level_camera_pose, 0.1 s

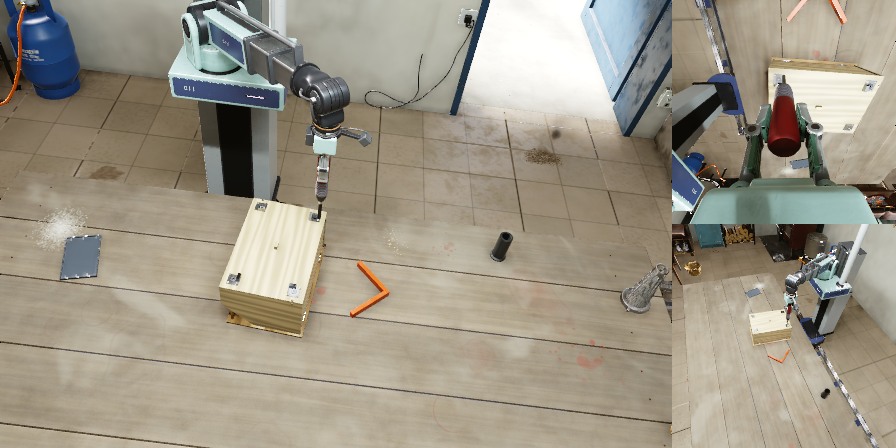R 50 992 1034, 1 100 0, -8 0 -100, 31. Base. Camera 1339, 6 75 65, 100 -8 0
R512748508501600500492500400031 B500500500

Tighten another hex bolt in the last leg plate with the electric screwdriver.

R512749509501600500492500400021
